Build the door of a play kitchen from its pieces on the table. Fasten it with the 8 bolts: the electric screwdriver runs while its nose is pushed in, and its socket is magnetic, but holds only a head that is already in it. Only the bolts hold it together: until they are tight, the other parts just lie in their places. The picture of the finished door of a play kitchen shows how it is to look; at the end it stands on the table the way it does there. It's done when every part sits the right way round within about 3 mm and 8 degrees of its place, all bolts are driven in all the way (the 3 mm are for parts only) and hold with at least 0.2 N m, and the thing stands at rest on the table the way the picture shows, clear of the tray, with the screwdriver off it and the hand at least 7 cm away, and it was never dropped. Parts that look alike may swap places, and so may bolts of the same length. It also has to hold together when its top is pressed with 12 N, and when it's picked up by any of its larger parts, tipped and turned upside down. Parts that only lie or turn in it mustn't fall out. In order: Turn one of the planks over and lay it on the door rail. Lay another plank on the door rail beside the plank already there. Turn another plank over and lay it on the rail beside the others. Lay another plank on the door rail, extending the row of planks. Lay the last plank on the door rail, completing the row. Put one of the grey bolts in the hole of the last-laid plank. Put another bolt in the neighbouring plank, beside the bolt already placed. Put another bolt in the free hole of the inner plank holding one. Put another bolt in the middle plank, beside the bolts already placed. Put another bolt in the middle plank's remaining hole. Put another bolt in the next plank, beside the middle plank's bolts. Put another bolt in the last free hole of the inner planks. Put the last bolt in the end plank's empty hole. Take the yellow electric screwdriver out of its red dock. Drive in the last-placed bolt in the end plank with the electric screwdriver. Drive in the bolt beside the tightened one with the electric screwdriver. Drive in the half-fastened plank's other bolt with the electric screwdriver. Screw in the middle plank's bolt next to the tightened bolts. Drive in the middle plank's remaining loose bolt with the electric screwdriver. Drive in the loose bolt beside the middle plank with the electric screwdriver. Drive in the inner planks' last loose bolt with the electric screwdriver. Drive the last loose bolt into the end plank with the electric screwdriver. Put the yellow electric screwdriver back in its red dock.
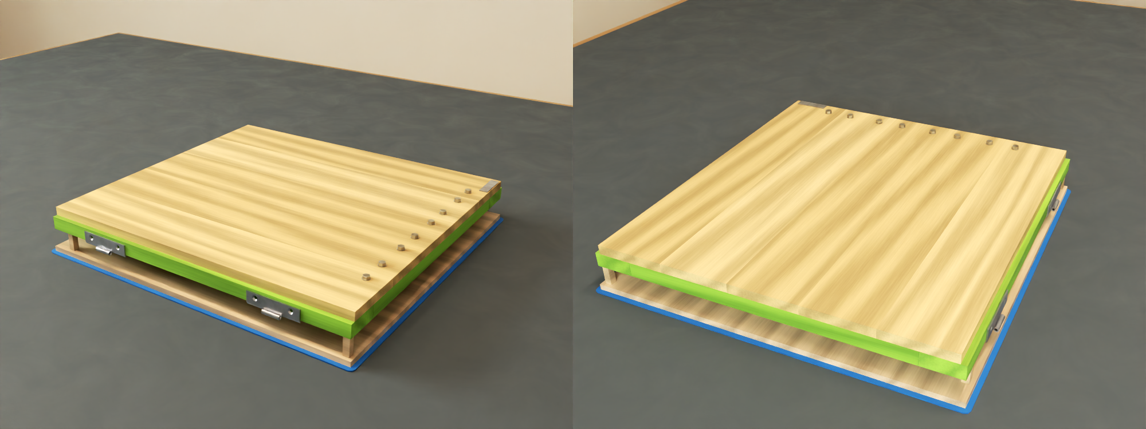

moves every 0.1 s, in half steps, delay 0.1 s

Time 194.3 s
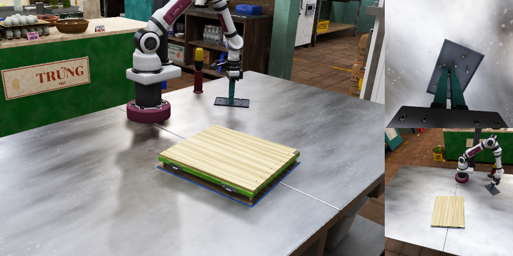C523 R546637639500600500490500599006

R505468475496492501500
R508458448488482502500
R510458424482476504500
R513462410479470506500
R517470402477468508500
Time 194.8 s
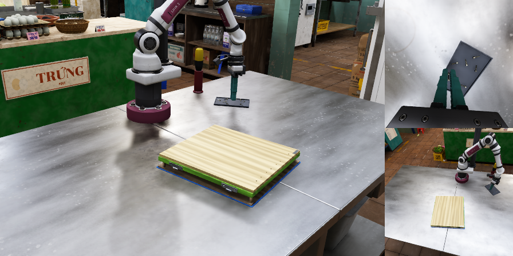C523 R548628627498600493476507597006

R519474401474468510500
R521476401473470508500
R518478399473470508500
R518480399474470510500
R520482399472470510500
